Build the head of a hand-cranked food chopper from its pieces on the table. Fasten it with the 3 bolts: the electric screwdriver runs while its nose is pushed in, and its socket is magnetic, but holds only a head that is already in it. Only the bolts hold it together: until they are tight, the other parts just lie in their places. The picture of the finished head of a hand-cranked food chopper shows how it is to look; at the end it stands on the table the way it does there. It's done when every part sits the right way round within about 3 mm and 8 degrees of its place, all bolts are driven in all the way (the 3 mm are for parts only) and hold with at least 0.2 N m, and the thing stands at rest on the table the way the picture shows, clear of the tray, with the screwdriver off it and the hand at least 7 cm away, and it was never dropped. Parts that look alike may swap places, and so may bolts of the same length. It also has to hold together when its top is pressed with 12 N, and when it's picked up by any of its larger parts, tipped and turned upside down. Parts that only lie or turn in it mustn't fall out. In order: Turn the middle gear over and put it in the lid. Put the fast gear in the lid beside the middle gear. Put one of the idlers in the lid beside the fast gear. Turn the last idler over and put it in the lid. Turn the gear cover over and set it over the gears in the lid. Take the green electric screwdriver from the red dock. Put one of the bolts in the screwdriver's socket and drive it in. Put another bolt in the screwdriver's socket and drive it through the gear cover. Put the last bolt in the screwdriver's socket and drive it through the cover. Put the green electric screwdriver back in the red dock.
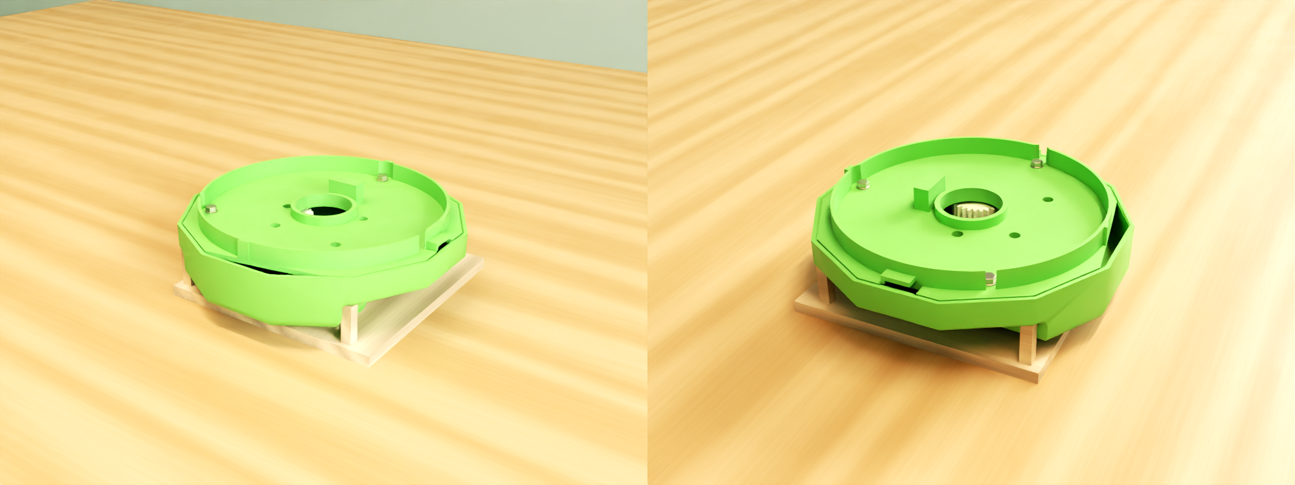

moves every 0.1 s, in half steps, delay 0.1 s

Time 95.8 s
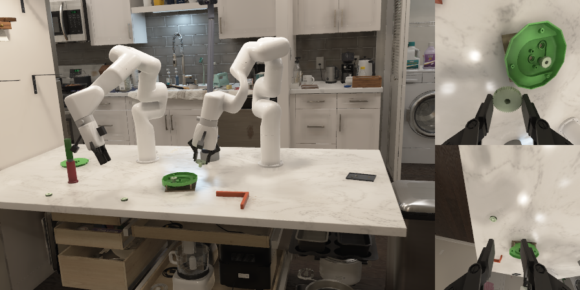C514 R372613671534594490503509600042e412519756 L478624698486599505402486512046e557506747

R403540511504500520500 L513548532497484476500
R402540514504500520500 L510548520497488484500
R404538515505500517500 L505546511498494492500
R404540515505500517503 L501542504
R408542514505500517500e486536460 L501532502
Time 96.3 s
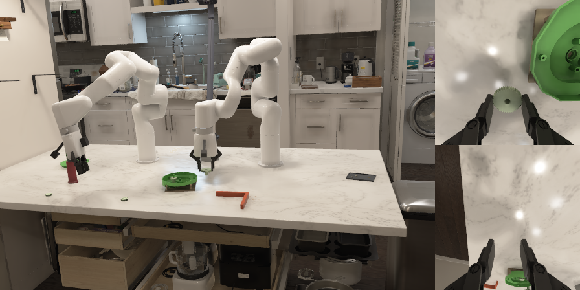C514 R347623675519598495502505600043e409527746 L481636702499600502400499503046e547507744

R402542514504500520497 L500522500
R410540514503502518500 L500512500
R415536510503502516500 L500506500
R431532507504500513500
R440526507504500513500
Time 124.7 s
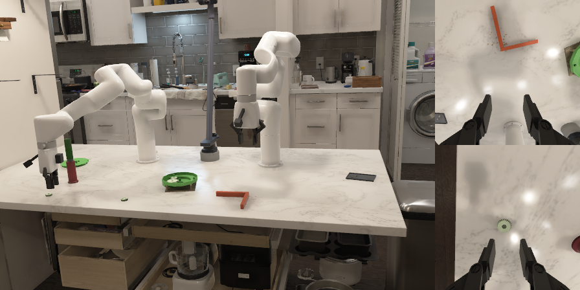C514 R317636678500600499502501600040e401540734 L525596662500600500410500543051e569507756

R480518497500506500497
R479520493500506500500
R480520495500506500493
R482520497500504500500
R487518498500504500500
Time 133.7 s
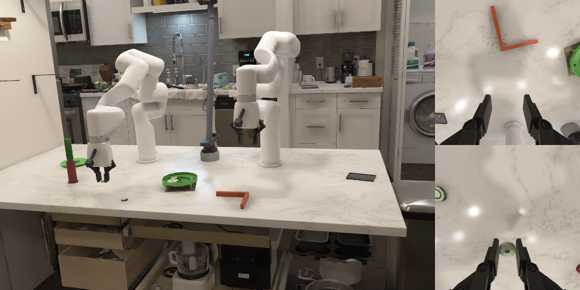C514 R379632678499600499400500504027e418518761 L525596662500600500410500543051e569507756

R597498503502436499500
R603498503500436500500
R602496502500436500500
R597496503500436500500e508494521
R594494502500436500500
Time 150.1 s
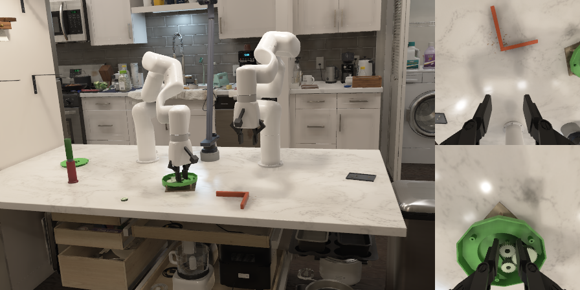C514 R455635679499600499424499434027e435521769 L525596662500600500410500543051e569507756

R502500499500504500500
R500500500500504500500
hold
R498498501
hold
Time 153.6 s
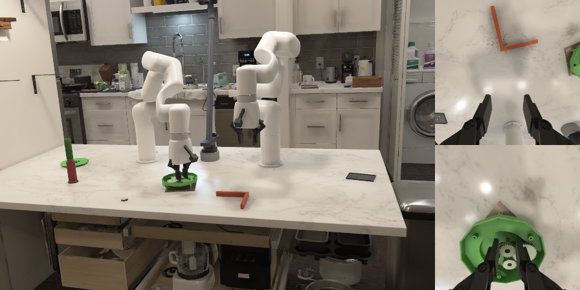C514 R455632679499600499424499435027e434520770 L525596662500600500410500543051e569507756

R488464524
R480464537
R468468555
R463480567
R459488572
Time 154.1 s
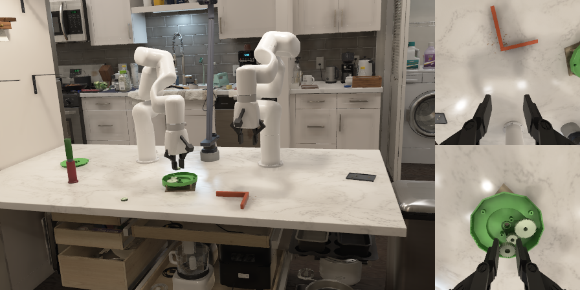C514 R449624690499600499424499435027e421512779 L525596662500600500410500543051e569507756

R456500577
R459512574
R464524569501502502500
R471536558
R482546545
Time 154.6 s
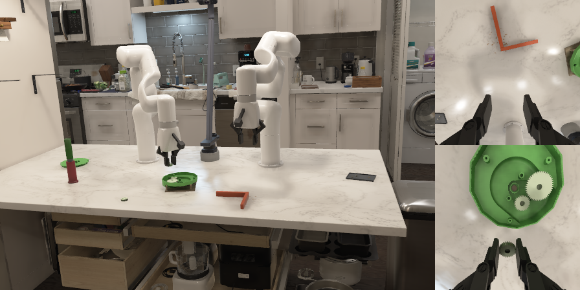C514 R439628708499600499423498436027e401507785 L525596662500600500410500543051e569507756

R489554526502500499500
R495554512
R495552506
R499540502
R498528501e542508494
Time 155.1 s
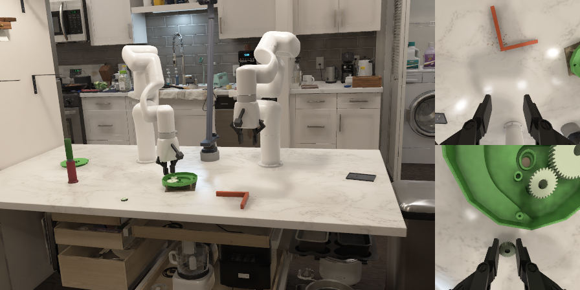C514 R438641712499600500423499436027e412509782 L525596662500600500410500543051e569507756

R500518500
R501510498
R501506498
R502502499
hold
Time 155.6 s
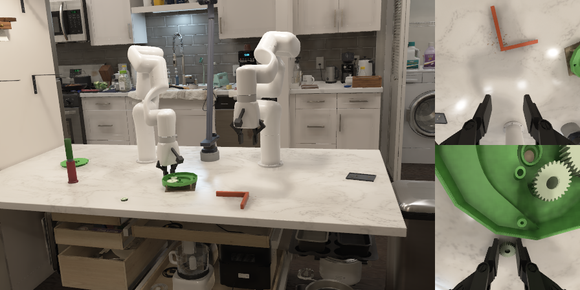C514 R438643712499600500423499436027e417510782 L525596662500600500410500543051e569507756

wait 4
R499500498500500500514
R499500498500500500510
hold
hold
hold
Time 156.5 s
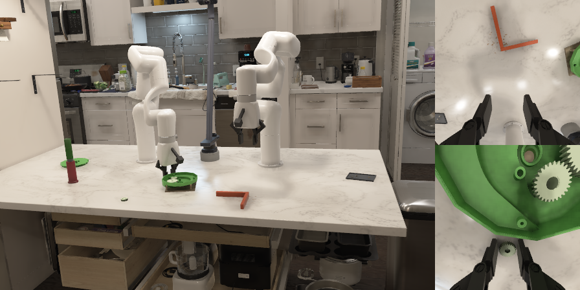C514 R438643712499600500423499436037e417510782 L525596662500600500410500543051e569507756

hold
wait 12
R500500500500494500500
R501498502500486500500
R501498502499472498500
R501498502499460498500
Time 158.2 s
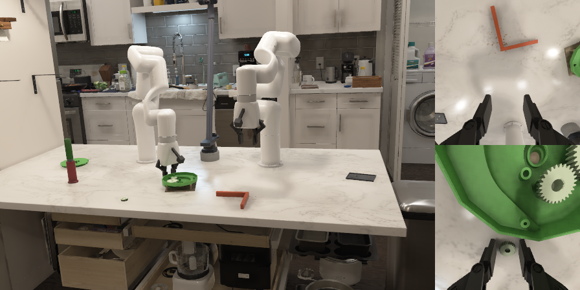C514 R438643712499600499433499426037e416509782 L525596662500600500410500543051e569507756

R499500504500444500500
R502500506500432500500
R499502504500426500500
R501502504500424500500
R502502506500430500500
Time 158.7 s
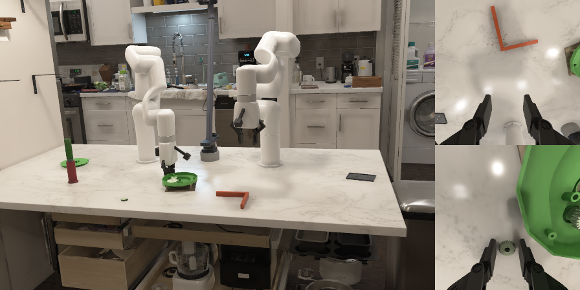C514 R438643713500600499488499401037e414509781 L525596662500600500410500543051e569507756

R501500504502444499500
R501500502502462499500
R500500500502478499500
R498500501500490500500
hold
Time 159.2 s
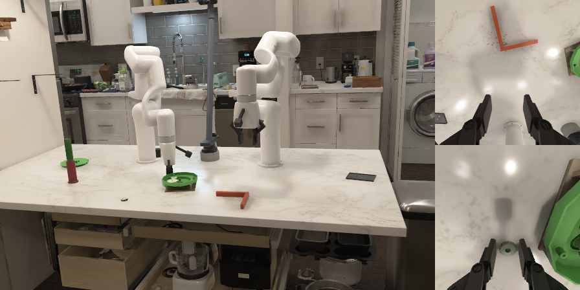C514 R438643713500600499514499401037e413509781 L525596662500600500410500543051e569507756

hold
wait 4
R500500500500500500482
hold
hold
hold
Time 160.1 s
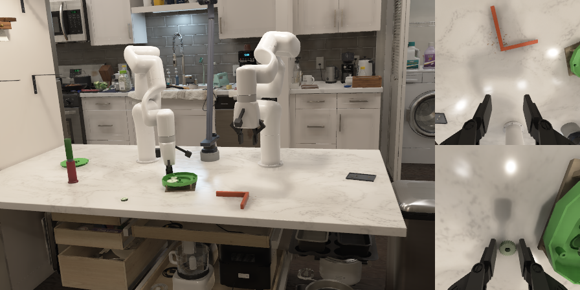C514 R438643713500600499514499401027e413509781 L525596662500600500410500543051e569507756

hold
hold
hold
hold
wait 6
R500496500
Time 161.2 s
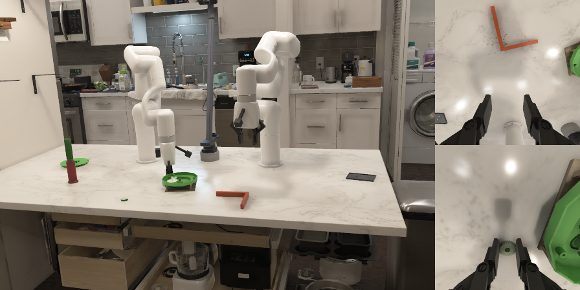C514 R438643713500600499514499401027e413509781 L525596662500600500410500543051e569507756

R500492500
R500484500
R500476500
R501466498
R503462495
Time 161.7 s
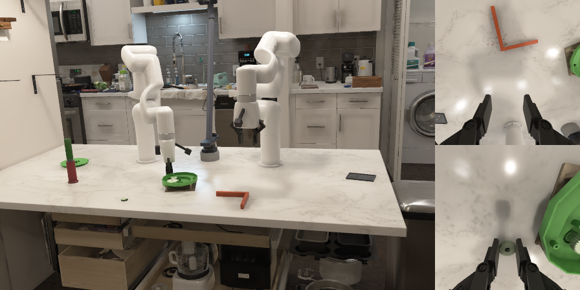C514 R438638713500600499514499401027e407508784 L525596662500600500410500543051e569507756

R510460483
R515466473
R525476455502498499500
R531486441
R537490427e579518471
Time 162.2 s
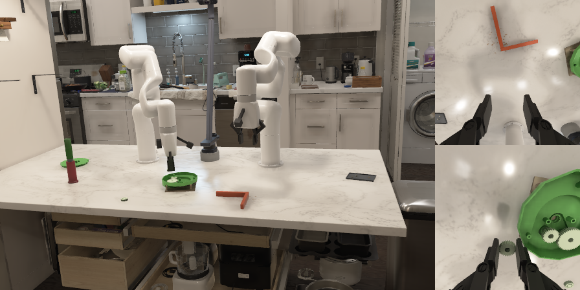C514 R443631704501600500515500401027e410508782 L525596662500600500410500543051e569507756

R540494424
R542496423
R541498428
R534498436
R527498449
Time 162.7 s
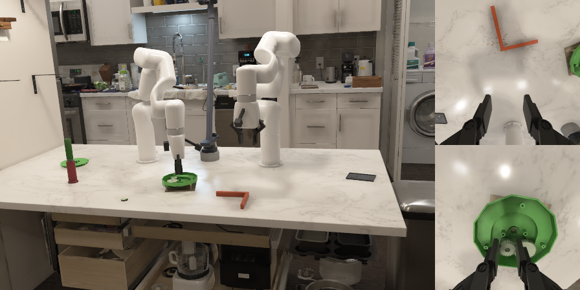C514 R453630684500600500514500401027e427516773 L525596662500600500410500543051e569507756

R518498468498498501500
R513498480
hold
hold
hold
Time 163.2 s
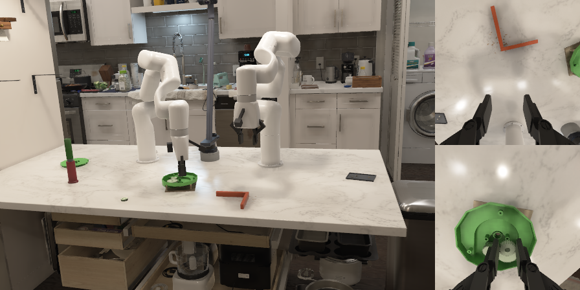C514 R456630681500600499515499401027e430518770 L525596662500600500410500543051e569507756

hold
R500500500
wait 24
R500504500
R500506500
R501512502
R501514502498500499500
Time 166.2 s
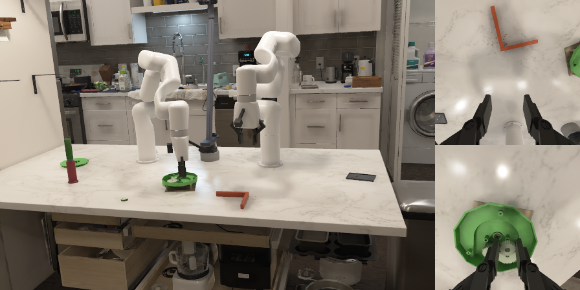C514 R456631681500600499515499401027e431518770 L525596662500600500410500543051e569507756

R499520502
R499518498496502499500
R499516498
R500512500498500501500
R496508501
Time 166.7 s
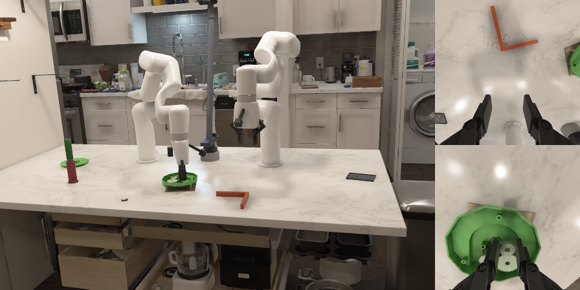C514 R456635681500600497515497401027e432519769 L525596662500600500410500543051e569507756

R496506501
hold
R498502501
hold
hold
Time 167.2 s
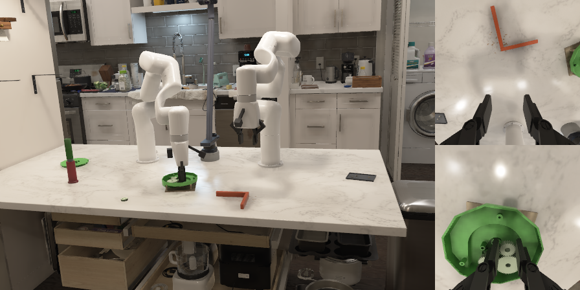C514 R455636681500600497515497401027e432519769 L525596662500600500410500543051e569507756

hold
hold
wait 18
R500498500
hold
R499498498
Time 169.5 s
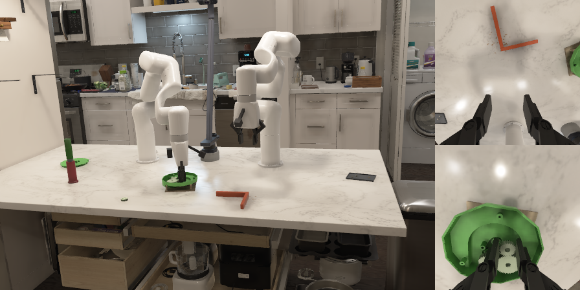C514 R455636681500600497515497401027e432519769 L525596662500600500410500543051e569507756

hold
hold
hold
hold
hold
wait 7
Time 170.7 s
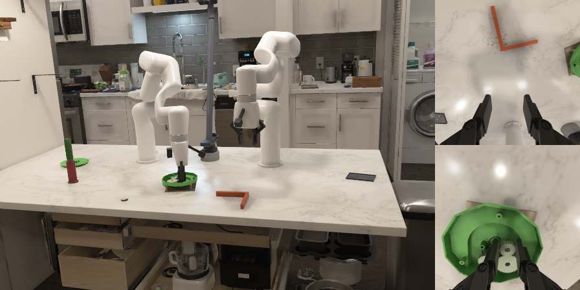C514 R455636681500600497515497401027e432519769 L525596662500600500410500543051e569507756

hold
hold
hold
R502500499
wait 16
R500498500500500500515
R500498500500500500504
hold
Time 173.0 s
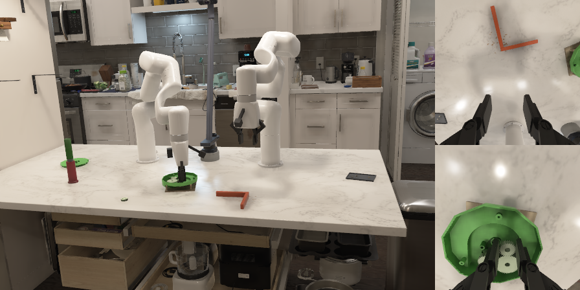C514 R455636680500600497515497401027e432519769 L525596662500600500410500543051e569507756

hold
hold
hold
hold
hold
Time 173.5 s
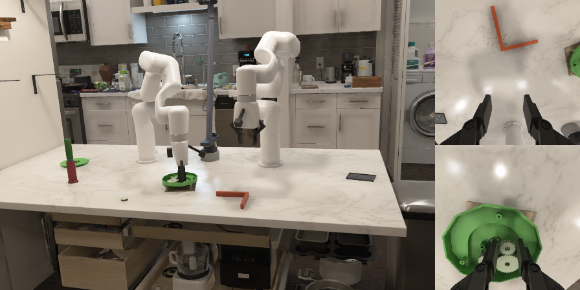C514 R455635680500600497515497401031e432519769 L525596662500600500410500543051e569507756

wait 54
R500496500
R500490500
R500482500
R498478501
R496474499
R484474494500504500504e494494508
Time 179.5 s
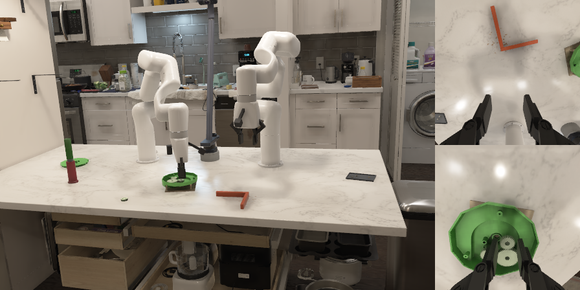C514 R454631680500600497515497401031e430518770 L525596662500600500410500543051e569507756

R471478487500508500500
R452484478502512499503
R431492472502516499500
R419496465502520499500
R419502463502520499500
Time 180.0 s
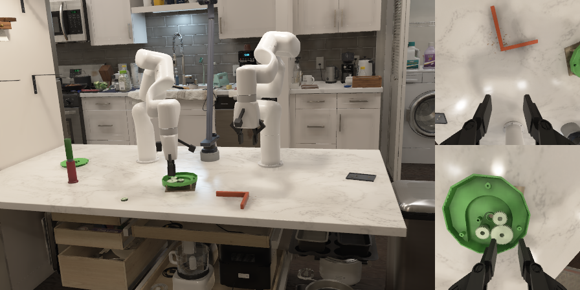C514 R441628675500600498503498400034e427517769 L525596662500600500410500543051e569507756

R418504461500520500503
R419506465500518500500
R419510465500518500505e499516469
R421512465502520499500
R420518463502520499500
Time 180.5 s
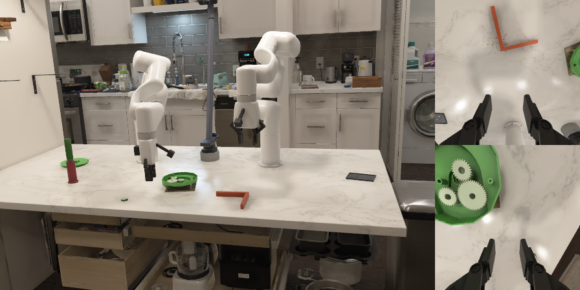C514 R420630665500600499486499401040e426521760 L525596662500600500410500543051e569507756

R420516463500520500500
R423518466500518500500
R428516467500516500500
R438514472500514500500
R452512478500512500500
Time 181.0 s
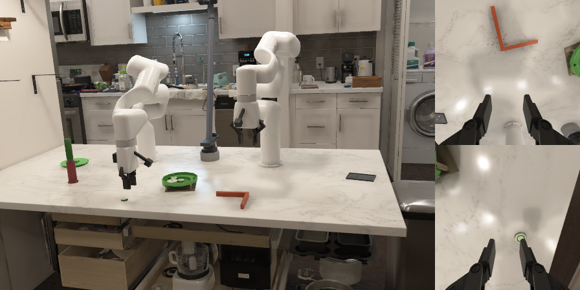C514 R401634657500600499471500404040e423527750 L525596662500600500410500543051e569507756

R464508483500510500500e498518480
R475504486
R487502491
R493500496498502501500
hold
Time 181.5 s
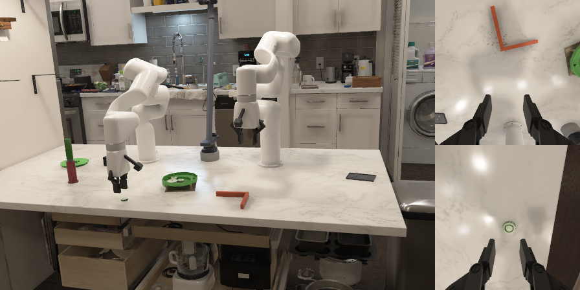C514 R395635654500600499466499406040e422530747 L525596662500600500410500543051e569507756

hold
hold
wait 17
R500502500499500496500
R502504499498500492503
R503508497496500487500
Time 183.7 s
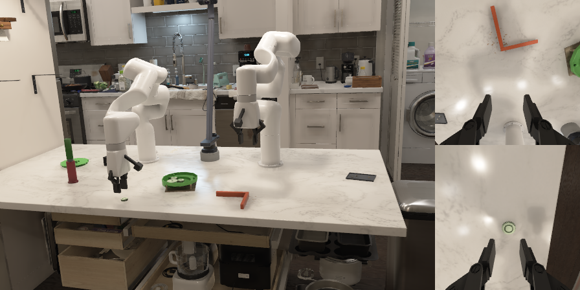C514 R395635654502600498466499406040e421529747 L525596662500600500410500543051e569507756

R509512495492500479497
R509518495490500472500
R511520495488500466493
R514520492489500468500
R512520492490500472500
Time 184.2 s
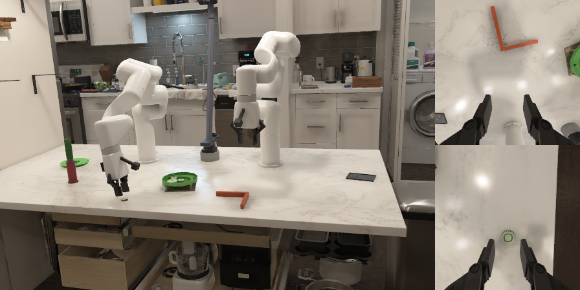C514 R398639652523597491466499406035e413529745 L525596662500600500410500543051e569507756

R511518495492500479500
R508514498494500487500
R506508498
R502506499
R502504499
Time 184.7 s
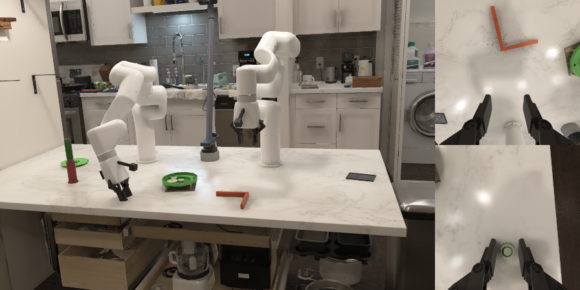C514 R400643651535593486466499406035e410530743 L525596662500600500410500543051e569507756

hold
hold
R500500500500500500483
hold
hold
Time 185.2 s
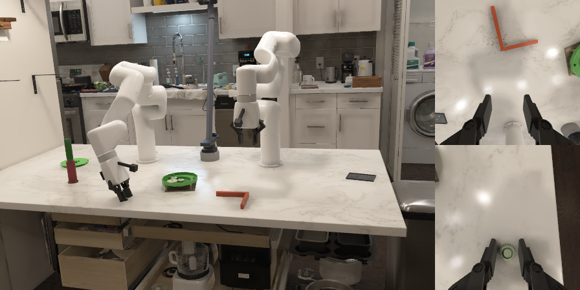C514 R400643651535593486466499406029e410530743 L525596662500600500410500543051e569507756

R500500500
hold
hold
hold
hold
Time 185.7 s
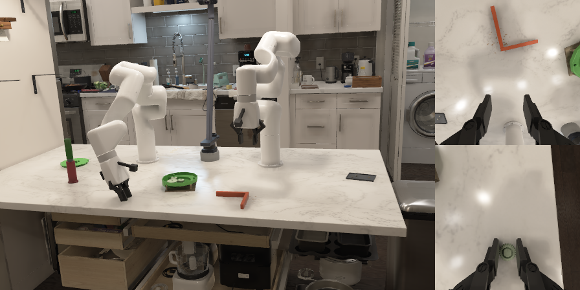C514 R400643651535593486466499406027e410530743 L525596662500600500410500543051e569507756

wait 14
R500496500 L496498499501498504500
R500490500 L489498497502494508503
R499480498 L478496496506488515500
R499472498500502500500 L467494495511482522497
R502462499501504496500 L456490492513476532500
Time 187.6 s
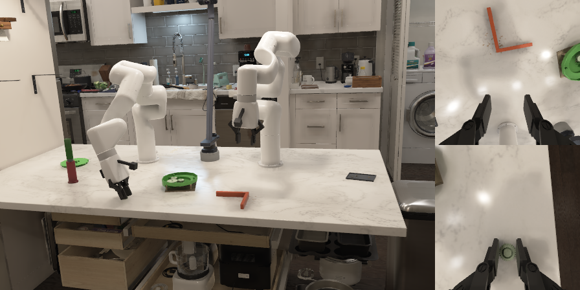C514 R400640651535593486465499406027e410528744 L521595661490599504407489535054e568507754

R507454504499508490500 L448492492517472537492
R512448507497516482500e494472529 L443490491520470542500
R523448508495524474500 L440490493525470543500
R534450509494530464500 L435488492527468544500
R536448508494536458500 L431486493532468545496
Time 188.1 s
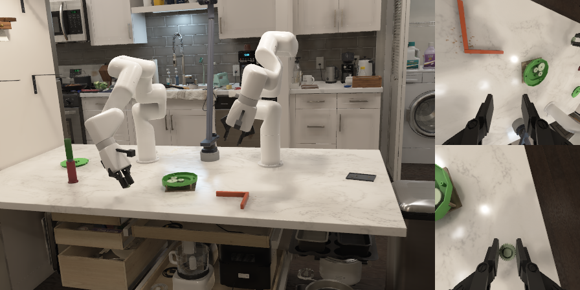C514 R405627653548585476451504413027e407521752 L506592659455588515412454506046e564506748

R537448512496538451500 L431486493534470544500
R542446515498536449500 L435488492533474542500
R538448516500534448500 L438490493535476542500
R539446514501530446500 L439488491537478541500
R539446514505526444500 L441488490540480538500
